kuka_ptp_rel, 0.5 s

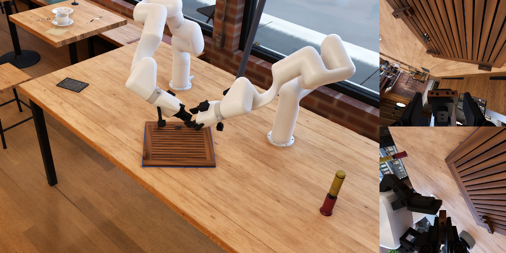R joints 11 28 18 100 47 74 -9, 450 60 182, -52 63 -58, 1 -67 -74, 9. L joints 92 -33 -71 150 53 21 -86, 437 90 186, 15 -81 -57, 85 40 -34, 62. Camera 1456 942 1137, -61 -52 -60, -68 73 6

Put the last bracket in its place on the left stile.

R: PTP_REL {A1 2.72, A2 -1.63, A3 -0.44, A4 -0.77, A5 -4.78, A6 -3.37, A7 0.78}
R: GRIP(0.3)
L: PTP_REL {A1 -18.76, A2 -0.71, A3 10.80, A4 1.98, A5 -8.81, A6 9.03, A7 9.21}
L: GRIP(61.7)
